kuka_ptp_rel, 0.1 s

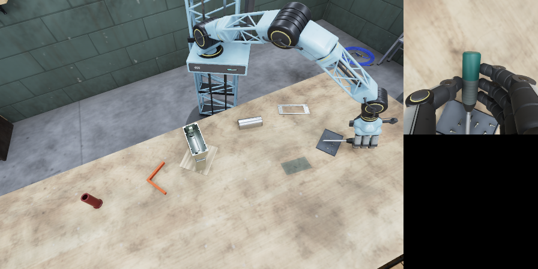R joints -49 64 26 70 -26 35 81, 434 835 65, 1 31 -95, 100 -5 0, 25, tips 0 -26 176, 30 23 178, 0 23 178, -30 23 178. Torso joints 507. Base. Camera 1110 251 970, -53 -20 -82, -21 97 -10

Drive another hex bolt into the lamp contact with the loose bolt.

PTP_REL {A1 0.52, A2 -0.15, A3 1.02, A4 0.78, A5 -0.34, A6 -0.04, A7 -2.09}
GRIP(10.4)
